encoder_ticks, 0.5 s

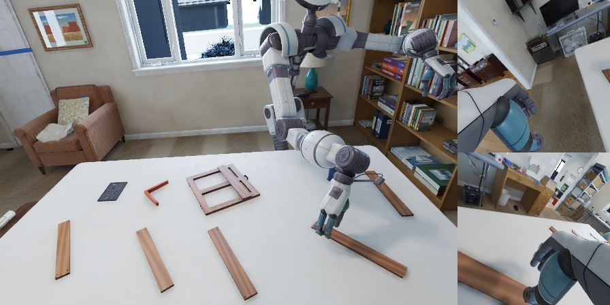R joints 55 16 5 65 -24 -88 64, 818 -544 60, -1 0 -100, 20 -98 0, 46, tips 21 25 153, 30 91 155, 6 91 155. L joints 84 62 -63 123 53 -80 57, 660 245 335, 0 0 -100, -100 1 0, 45, tips 21 -25 153, 30 -91 155, 6 -91 154. Torso joints 515. Base. Camera 1245 -1119 760, -79 38 -49, 47 88 -9
2670,2228,2100,2783,1775,1049,2776,46,21,25,153,30,91,155,6,91,155,3009,2749,1329,3446,2650,1133,2698,45,21,-25,153,30,-91,155,6,-91,154,515,0,0,2048

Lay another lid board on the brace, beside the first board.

2760,2190,2066,2620,1750,1128,2823,46,22,24,153,30,91,155,6,91,155,3009,2749,1329,3447,2650,1133,2699,46,21,-25,153,30,-91,155,6,-91,154,515,0,0,2048
